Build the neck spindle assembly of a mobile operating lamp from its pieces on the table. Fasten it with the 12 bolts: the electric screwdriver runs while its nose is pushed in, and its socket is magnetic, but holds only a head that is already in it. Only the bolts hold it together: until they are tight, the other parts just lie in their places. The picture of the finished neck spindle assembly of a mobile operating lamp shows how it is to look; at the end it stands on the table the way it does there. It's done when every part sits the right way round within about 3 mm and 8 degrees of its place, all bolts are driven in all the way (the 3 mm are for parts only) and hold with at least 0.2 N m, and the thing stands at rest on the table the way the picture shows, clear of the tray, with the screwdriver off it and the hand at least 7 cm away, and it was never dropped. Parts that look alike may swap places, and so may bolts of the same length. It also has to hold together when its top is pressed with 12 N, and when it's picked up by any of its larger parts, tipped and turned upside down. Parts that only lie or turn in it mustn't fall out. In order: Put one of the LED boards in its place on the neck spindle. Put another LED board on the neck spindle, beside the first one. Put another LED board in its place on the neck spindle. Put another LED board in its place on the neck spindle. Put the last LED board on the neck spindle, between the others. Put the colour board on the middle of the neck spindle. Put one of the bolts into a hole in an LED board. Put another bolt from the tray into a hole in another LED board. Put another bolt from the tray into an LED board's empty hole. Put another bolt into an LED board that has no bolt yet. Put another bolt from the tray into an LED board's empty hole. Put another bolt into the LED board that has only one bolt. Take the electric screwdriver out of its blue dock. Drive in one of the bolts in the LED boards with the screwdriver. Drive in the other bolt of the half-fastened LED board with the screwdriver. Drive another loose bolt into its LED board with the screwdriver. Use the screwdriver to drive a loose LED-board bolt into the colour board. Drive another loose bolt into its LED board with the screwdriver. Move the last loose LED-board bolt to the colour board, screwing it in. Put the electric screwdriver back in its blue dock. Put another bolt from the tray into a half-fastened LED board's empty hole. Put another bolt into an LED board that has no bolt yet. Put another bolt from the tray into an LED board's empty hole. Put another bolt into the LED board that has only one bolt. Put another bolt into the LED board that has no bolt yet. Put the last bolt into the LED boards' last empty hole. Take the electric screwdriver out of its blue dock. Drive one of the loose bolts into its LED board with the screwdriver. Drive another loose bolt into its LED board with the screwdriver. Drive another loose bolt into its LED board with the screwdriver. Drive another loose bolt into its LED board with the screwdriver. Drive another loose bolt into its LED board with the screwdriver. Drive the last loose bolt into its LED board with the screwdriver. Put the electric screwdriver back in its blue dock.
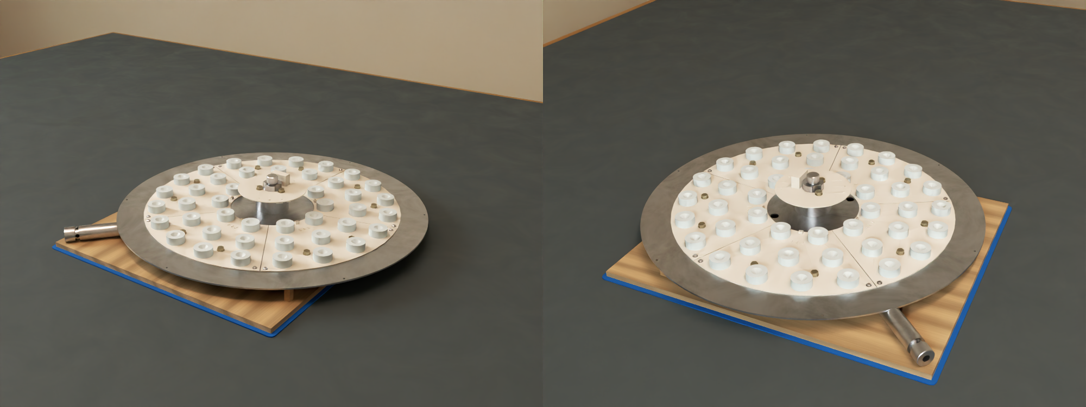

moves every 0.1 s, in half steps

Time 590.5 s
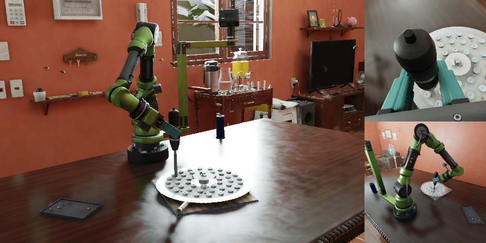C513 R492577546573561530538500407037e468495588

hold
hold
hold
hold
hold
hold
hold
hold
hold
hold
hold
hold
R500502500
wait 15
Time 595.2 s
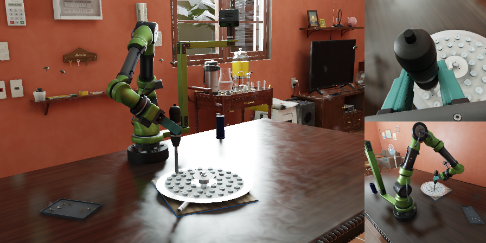C513 R493573545573562530538500407037e468494590

R516494490
R516506490
R509508495
hold
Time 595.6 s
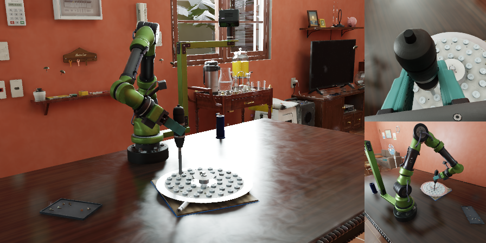C513 R496574544573562530538500407037e469495589

hold
hold
hold
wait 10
R501488498
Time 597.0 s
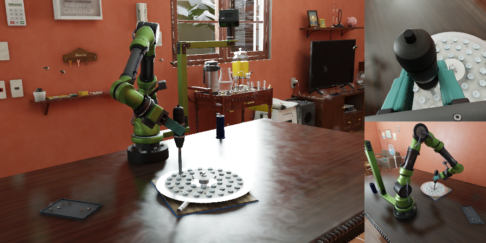C513 R495574544573562530538500407037e469495589

R502474497
R516464487
R534462473
R551470461
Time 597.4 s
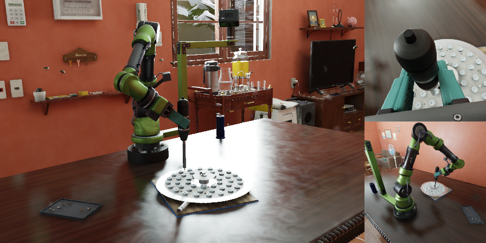C513 R501566540573562530538500407037e469494591

R560484453
R560496453
R551502458
R536510470
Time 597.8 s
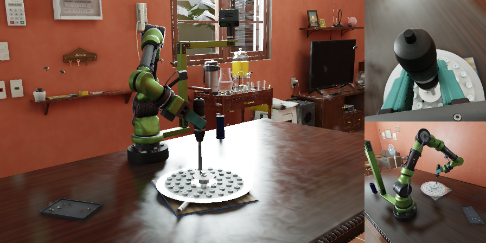C513 R512566530573562530538500408037e475498584

R522516482
R509512492
hold
hold
hold
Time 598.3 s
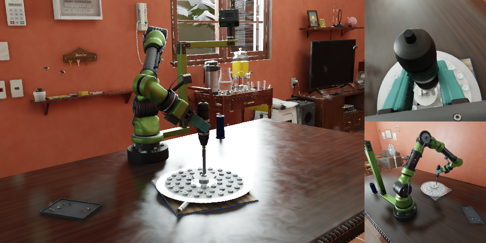C513 R514568529573562530538500407037e477500582

hold
hold
hold
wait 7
R498498503
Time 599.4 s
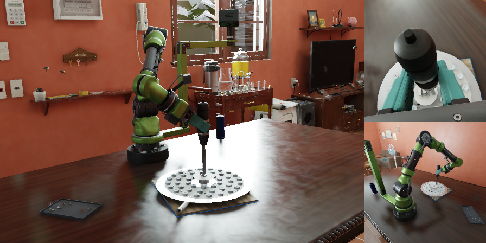C513 R514568529573562530538500407037e477500582

R496500512
R493502515
R494506513
R497508508
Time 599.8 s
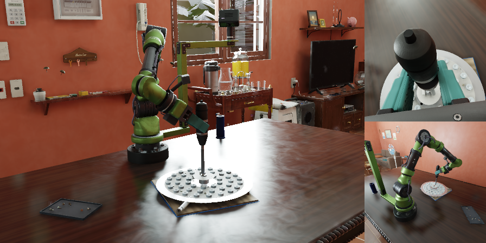C513 R513569531573561529538499407037e476499584

R499506504
R499504502
R500504500
hold
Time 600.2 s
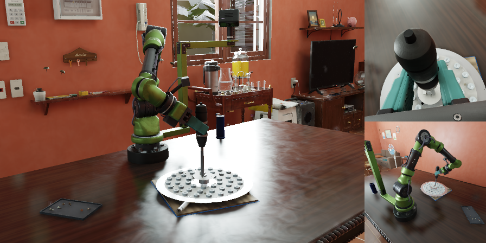C513 R513570532573562529538500407037e476499583

R500502500
hold
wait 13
R498498499
hold
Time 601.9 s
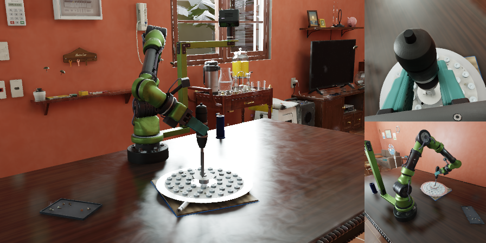C513 R513571532573562530538500407037e476499583

R498500499
R500502500
R500504500
hold
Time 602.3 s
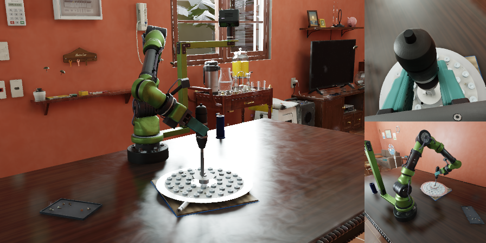C513 R513571532573561530538500407037e476499583

hold
R498502499
hold
R500502503
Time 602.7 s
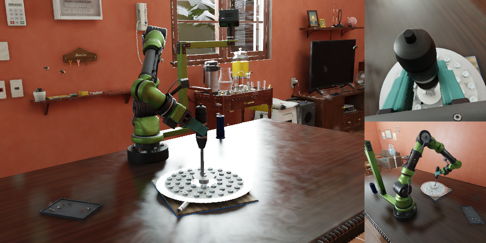C513 R513571532573561530538500407037e476499582

R505502507
R507502508
hold
R500500503
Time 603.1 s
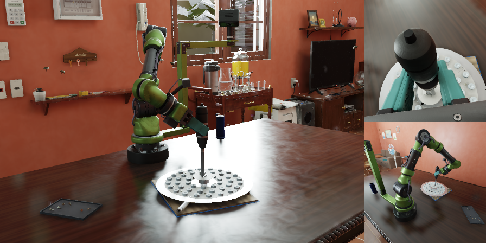C513 R513571532573562529538499407037e476498584

R497502500
R494502501
R496502499
R500502500
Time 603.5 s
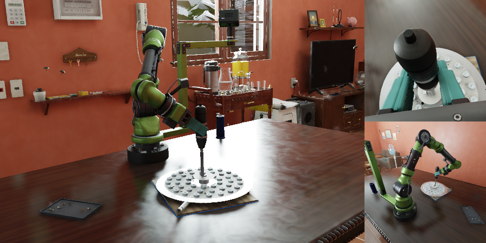C513 R513571532574561529538499407037e476499583

R507502498
R508502496
hold
hold
